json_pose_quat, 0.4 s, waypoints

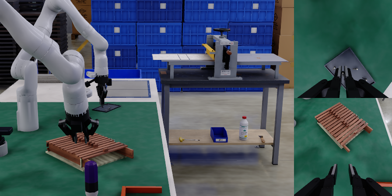R 389 -288 171, 0 50 -86, 100 0 0, 28. L 385 659 55, 0 0 -100, -39 92 0, 6. Camera 585 -1731 669, 2 97 -24, 100 -2 0
{"right": {"position": [0.389, -0.288, 0.171], "rotation": [0.184, -0.683, -0.683, -0.184], "gripper": 0.028}, "left": {"position": [0.385, 0.659, 0.055], "rotation": [0.000, -0.198, 0.980, 0.000], "gripper": 0.006}}

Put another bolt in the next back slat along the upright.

{"left": {"position": [0.406, 0.652, 0.090], "rotation": [0.043, -0.038, 0.998, 0.034], "gripper": 0.000}}
